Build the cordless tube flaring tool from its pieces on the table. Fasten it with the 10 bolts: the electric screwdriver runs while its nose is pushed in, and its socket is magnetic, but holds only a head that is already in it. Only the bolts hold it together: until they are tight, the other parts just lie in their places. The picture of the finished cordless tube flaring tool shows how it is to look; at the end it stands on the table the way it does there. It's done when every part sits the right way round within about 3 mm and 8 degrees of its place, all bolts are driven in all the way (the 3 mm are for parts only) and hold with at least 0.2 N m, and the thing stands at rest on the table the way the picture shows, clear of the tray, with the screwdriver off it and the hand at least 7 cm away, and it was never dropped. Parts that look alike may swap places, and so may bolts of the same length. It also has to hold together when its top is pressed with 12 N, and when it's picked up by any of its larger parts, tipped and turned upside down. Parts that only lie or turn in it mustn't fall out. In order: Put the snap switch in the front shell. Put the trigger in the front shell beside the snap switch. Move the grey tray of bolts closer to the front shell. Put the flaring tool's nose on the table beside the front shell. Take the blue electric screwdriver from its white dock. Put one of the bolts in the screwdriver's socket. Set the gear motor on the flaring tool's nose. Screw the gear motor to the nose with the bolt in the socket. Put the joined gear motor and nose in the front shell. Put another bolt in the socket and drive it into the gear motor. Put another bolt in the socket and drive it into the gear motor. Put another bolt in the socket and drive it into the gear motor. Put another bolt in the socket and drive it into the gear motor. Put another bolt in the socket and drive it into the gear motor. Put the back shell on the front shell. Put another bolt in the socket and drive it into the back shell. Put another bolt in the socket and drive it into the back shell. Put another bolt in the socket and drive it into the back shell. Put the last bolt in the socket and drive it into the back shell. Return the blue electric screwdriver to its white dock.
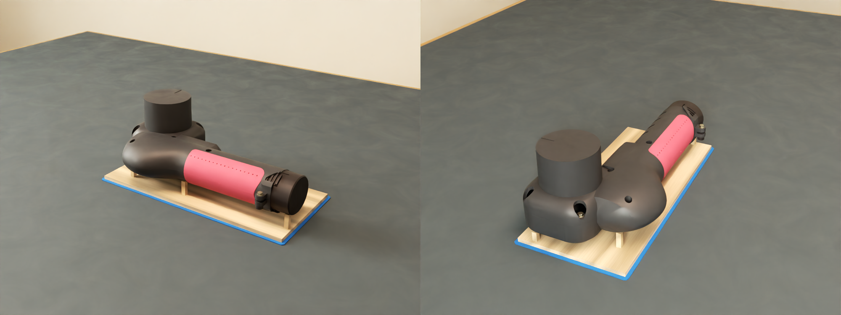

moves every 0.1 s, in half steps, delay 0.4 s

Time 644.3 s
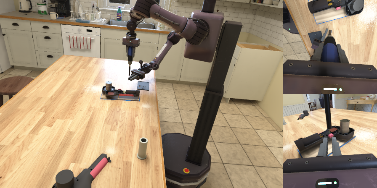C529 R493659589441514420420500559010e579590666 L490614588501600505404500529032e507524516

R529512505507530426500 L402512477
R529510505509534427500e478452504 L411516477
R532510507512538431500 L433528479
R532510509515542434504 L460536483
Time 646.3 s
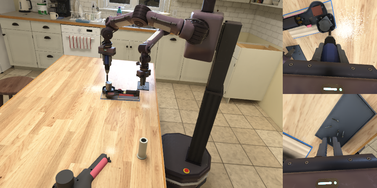C529 R518675600500600499576500565016e556570653 L452629577501600505404500529032e505536526

hold
hold
hold
hold
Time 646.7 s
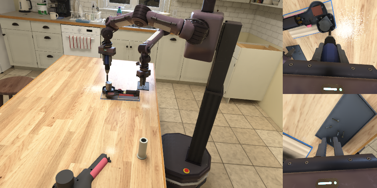C529 R518675599500600499576500565014e556571653 L452629577501600505404500529032e505536526

hold
hold
hold
hold
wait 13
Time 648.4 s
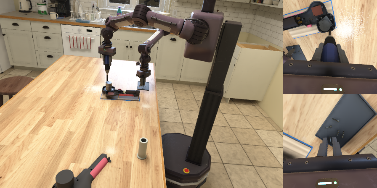C529 R518675599500600499576500565012e556571653 L452629577501600505404500529032e505536526

hold
hold
hold
hold
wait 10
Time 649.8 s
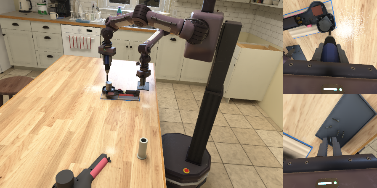C529 R518675599500600499576500565012e556571653 L452629577501600505404500529032e505536526

hold
hold
hold
hold
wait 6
